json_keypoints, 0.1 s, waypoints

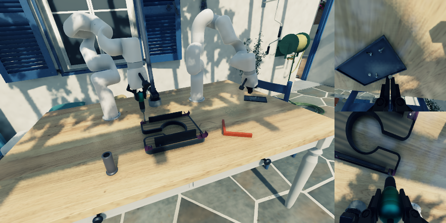R 292 -125 203, 1 -1 -100, 27 -96 1, 36. L 210 698 60, -9 32 -94, -97 -26 0, 2. Camera 1072 -183 487, -86 22 -46, 29 95 -8
{"right": {"points": [291.0, -124.6, 323.1, 284.1, -98.2, 202.9, 299.5, -152.2, 203.3]}, "left": {"points": [220.5, 659.7, 173.0, 199.3, 695.0, 59.8, 220.4, 700.7, 59.7]}}

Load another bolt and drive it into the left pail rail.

{"right": {"points": [289.8, -125.8, 319.2, 288.0, -116.4, 199.1, 293.4, -135.7, 199.2]}, "left": {"points": [247.2, 634.0, 221.1, 227.0, 670.7, 108.2, 246.3, 675.9, 108.2]}}
